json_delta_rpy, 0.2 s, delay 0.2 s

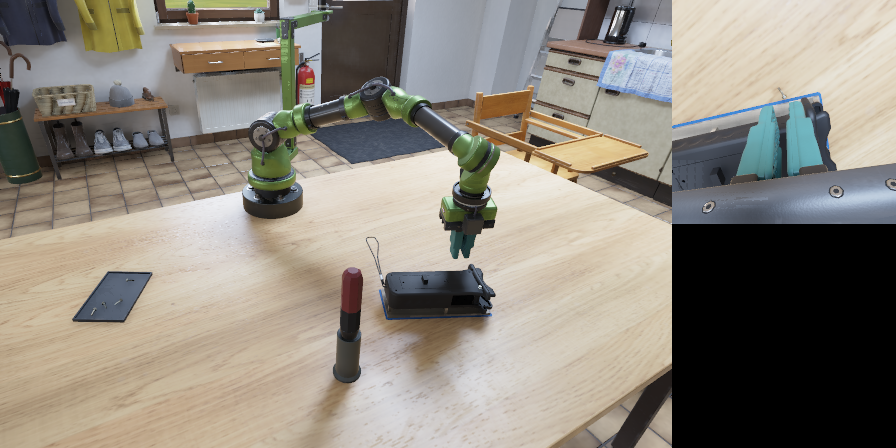R 513 -214 93, 3 13 -99, 95 31 7, 12. Camera 453 -982 584, -22 83 -52, 96 28 3

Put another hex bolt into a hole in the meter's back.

{"arm": {"position": {"x": -1.8, "y": 2.6, "z": -18.2}, "rotation": {"roll": -2.4, "pitch": -0.3, "yaw": 7.6}}}
